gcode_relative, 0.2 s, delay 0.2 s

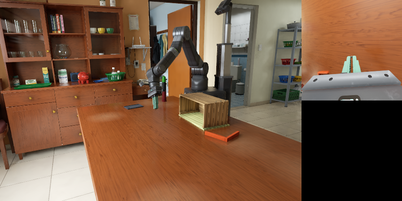R 507 516 884, 1 46 -89, 39 -82 -42, 6. Base. Camera 626 1699 1210, -7 -97 -23, -100 8 -3

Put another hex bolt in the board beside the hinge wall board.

G91 G1 X-10.2 Y7.1 Z4.0 A-0.7 B-1.7 C5.8 S0.0
